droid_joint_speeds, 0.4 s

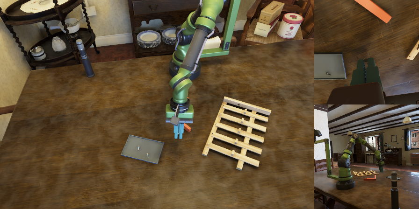R joints -16 34 -41 109 29 43 132, 436 -126 824, 23 -5 -97, 20 98 0, 6. Camera 884 -242 1508, -66 6 -74, 14 99 -4

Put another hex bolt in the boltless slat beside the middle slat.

[-0.33, 0.29, -0.19, -0.45, -0.52, 0.99, 0.68, 1.00]
